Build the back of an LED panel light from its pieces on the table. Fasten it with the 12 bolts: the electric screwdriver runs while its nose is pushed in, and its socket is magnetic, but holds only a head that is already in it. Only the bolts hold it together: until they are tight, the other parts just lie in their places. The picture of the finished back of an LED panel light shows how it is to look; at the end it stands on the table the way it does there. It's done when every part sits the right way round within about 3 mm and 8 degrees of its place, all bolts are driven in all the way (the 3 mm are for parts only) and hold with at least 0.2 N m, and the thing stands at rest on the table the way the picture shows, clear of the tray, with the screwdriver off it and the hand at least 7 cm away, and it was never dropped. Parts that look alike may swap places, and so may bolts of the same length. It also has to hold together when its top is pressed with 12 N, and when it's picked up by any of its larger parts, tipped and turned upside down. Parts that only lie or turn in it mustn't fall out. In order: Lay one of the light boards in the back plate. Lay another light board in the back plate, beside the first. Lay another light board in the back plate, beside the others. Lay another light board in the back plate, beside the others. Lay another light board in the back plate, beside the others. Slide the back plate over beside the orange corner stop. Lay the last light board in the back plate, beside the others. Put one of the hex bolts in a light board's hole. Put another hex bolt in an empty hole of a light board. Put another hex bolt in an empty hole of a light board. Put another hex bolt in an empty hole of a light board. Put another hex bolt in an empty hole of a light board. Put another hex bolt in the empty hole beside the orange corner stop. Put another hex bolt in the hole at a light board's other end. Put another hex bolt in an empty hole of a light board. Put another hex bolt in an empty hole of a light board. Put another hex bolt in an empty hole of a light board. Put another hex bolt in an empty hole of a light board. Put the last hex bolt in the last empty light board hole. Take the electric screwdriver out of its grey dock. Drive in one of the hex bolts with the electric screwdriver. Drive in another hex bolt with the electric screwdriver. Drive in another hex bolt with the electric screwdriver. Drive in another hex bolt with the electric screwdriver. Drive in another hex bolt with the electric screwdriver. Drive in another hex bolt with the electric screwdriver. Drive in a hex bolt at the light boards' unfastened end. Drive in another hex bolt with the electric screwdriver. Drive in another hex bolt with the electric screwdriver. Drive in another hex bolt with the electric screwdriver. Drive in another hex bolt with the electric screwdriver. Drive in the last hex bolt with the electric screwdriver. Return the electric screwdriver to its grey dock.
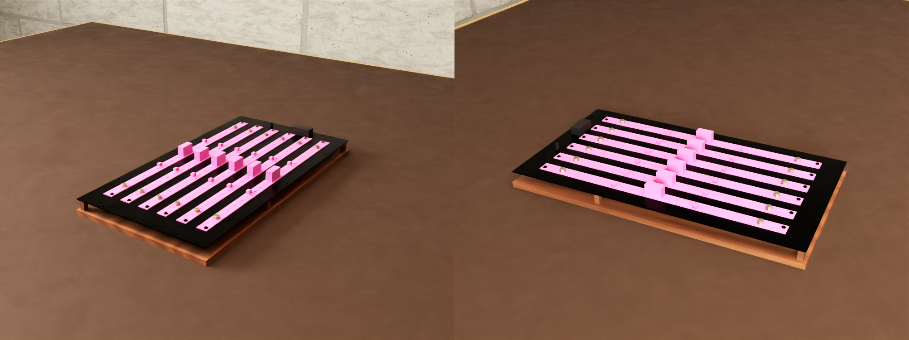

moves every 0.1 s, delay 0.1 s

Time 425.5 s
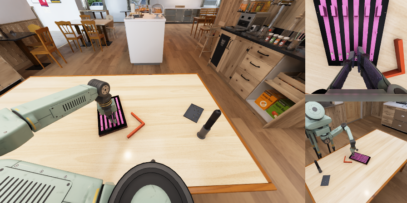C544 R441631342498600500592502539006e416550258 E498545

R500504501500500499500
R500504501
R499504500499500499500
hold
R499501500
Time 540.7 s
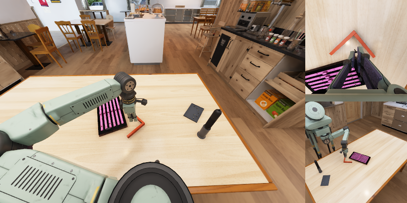C544 R469621336501600500507500400006e413561261 E498545

R452508485
R453508485500502501500
R453508486
R453507486500502500500
R453506484
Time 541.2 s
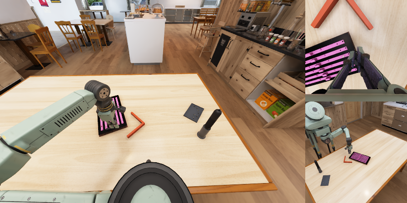C544 R443625328500600500504500400006e412566241 E498545

R458508484500501501500
R465511487500501501500
R473512492
R486510496500501501500
R495507498
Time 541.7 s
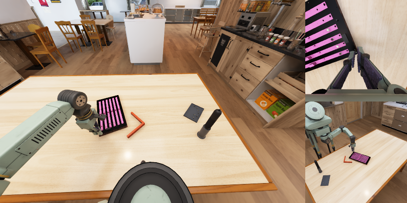C544 R424630321501600500502500400006e413570231 E498545

hold
hold
hold
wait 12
R500501500
R500502499
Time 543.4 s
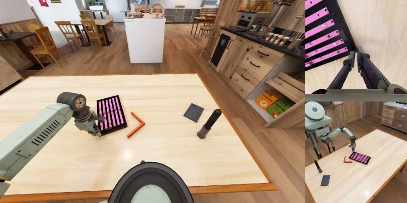C544 R424632321500600500501500400006e413570231 E498545

R500502500
R500502500
R500502501
R500502500
R500502500
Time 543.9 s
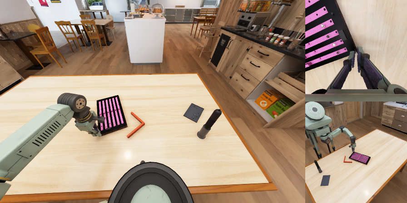C544 R424633321500600500501500400006e413571231 E498545

R500502500
R500502500
hold
R500501500
R500500500
